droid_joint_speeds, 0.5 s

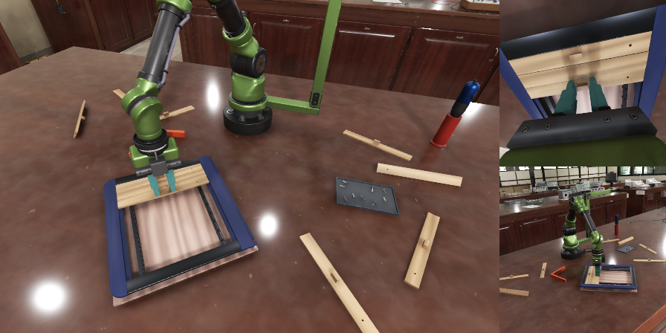R joints 16 31 5 106 -17 50 -63, 406 -87 39, 0 0 -100, -66 75 0, 27. Camera 785 231 508, -72 -20 -66, -29 96 2

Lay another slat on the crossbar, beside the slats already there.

[-0.09, -0.16, -0.01, -0.06, -0.04, 0.27, 0.09, 0.72]
